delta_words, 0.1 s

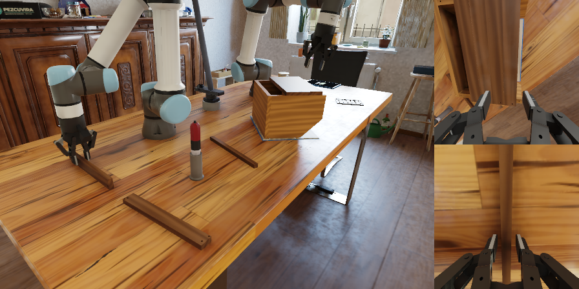R -461 445 837, 0 100 0, -67 0 -74, 32. L 404 189 1179, -16 99 -1, 99 16 7, 55. Camera 489, 0 43 90, 100 -1 0

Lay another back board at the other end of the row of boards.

R tipaway 0 close 32 L right 0
